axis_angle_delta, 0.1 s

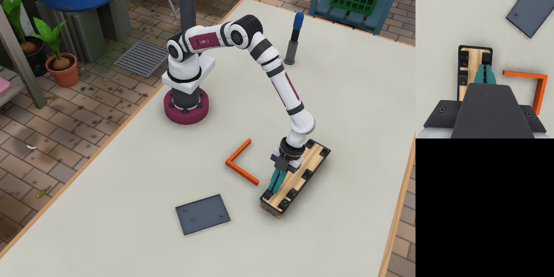R 437 -202 819, -6 -32 -94, -98 19 0, 5. Camera 539 -804 1764, -31 55 -78, 87 49 1

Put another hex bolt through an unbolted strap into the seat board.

position: -0.1 0.0 -0.1; rotation: 0.64 -0.68 0.36 0.3; gripper: 0.5
